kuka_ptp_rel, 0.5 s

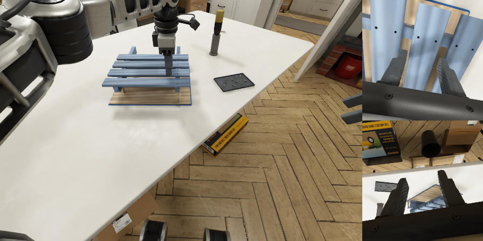R joints 114 89 -97 119 -67 78 152, 376 -302 184, 25 43 -87, -86 50 0, 47. L joints 98 4 -106 32 107 -88 123, 613 114 110, 0 0 -100, -99 -12 0, 48. Torso joints 292. Base. Head 7 49. Camera 117 10 401, 65 8 -76, 12 -99 0

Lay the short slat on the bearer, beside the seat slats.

L: PTP_REL {A1 1.91, A2 -0.94, A3 1.25, A4 -2.34, A5 -0.11, A6 -2.96, A7 -1.12}
